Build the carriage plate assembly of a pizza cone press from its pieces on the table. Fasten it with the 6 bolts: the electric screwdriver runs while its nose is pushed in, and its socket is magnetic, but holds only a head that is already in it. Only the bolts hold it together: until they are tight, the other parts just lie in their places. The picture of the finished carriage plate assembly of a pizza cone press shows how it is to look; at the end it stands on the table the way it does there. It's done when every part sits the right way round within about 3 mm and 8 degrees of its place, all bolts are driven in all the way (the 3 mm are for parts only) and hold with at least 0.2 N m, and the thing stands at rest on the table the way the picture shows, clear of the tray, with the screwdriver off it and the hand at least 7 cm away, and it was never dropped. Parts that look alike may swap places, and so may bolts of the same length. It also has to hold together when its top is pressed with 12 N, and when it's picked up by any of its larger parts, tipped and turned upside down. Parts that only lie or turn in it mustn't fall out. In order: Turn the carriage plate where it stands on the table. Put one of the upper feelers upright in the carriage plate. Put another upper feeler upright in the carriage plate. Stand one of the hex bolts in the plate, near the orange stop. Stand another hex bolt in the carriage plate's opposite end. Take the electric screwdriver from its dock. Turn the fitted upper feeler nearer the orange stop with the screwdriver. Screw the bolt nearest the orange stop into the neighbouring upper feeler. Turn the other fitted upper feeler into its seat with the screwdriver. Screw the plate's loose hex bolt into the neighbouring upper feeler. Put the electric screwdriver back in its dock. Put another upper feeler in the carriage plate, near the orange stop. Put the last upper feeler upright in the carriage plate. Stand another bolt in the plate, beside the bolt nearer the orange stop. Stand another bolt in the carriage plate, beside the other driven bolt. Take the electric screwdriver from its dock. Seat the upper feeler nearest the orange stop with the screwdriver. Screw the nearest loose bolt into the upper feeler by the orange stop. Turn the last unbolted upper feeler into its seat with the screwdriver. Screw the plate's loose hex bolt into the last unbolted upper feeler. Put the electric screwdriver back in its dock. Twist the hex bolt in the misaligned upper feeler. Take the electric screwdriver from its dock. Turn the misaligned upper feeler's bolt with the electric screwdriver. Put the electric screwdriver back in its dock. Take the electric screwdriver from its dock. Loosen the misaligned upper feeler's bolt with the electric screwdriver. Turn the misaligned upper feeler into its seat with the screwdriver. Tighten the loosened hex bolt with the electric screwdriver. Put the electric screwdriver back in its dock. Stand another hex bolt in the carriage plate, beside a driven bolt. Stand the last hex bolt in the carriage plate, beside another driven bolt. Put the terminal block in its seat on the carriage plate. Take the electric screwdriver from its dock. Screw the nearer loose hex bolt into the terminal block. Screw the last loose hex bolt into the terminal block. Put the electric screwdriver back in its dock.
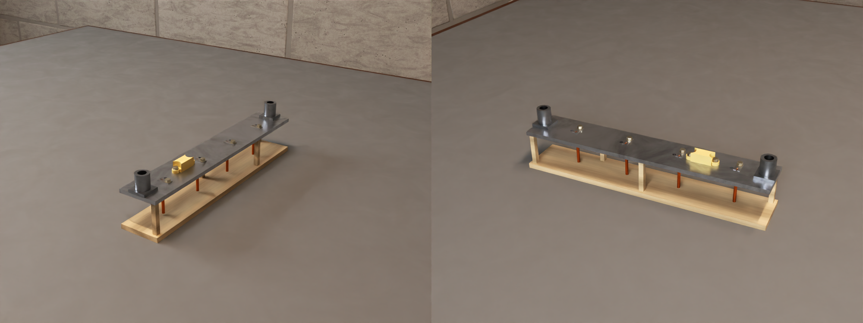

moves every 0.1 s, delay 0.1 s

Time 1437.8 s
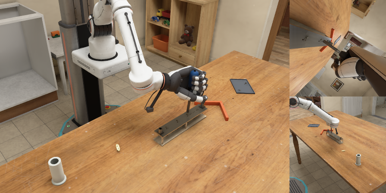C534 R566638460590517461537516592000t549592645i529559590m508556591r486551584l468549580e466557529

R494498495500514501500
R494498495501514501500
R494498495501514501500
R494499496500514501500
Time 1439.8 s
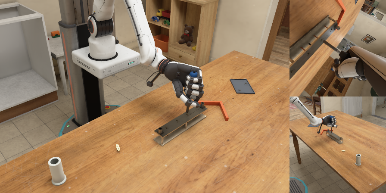C534 R548638447511518402598516514000t549592645i529559590m508556592r486551584l468549580e468537555

R493498502500514500500
R493497503500514500500
R492497502500514500500r499511497
R492498502500515500500
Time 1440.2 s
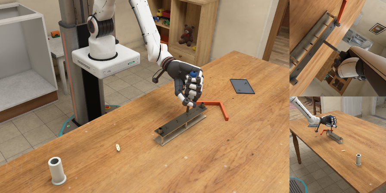C534 R544638447491518402598516494000t549592645i529559590m508556592r486551584l468549580e471536559

R493499502500515500500
R494498503500514500500
R494497503500514500500
R493496504500515499500
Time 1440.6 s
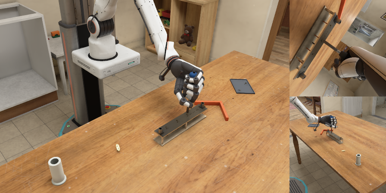C534 R540638448470518406595516473000t549592645i529559590m508556592r487551584l468549580e475537561

R493497505500515499500
R494497505500514500500r498511497
R494498505500514500500m499510495
R494498504500515500500
